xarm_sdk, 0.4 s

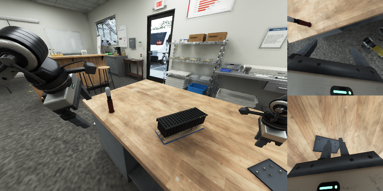R 523 -395 118, 19 -18 -97, 88 -41 25, 24. L 347 281 289, 42 0 -91, -78 -51 -36, 108. Base. Camera 129 22 483, 87 22 -45, 24 -97 0
right.set_servo_cartesian([523.0, -395.0, 118.0, 165.6, 4.6, 63.6])
right.set_gripper_position(187)
left.set_servo_cartesian([346.9, 280.9, 289.2, -158.4, -12.6, -61.7])
left.set_gripper_position(835)
base.move(0.0, 0.0, 0.0)

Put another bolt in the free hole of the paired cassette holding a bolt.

right.set_servo_cartesian([499.8, -454.5, 63.4, 170.4, 1.3, 87.6])
left.set_servo_cartesian([347.1, 280.8, 289.3, -158.4, -12.6, -61.7])
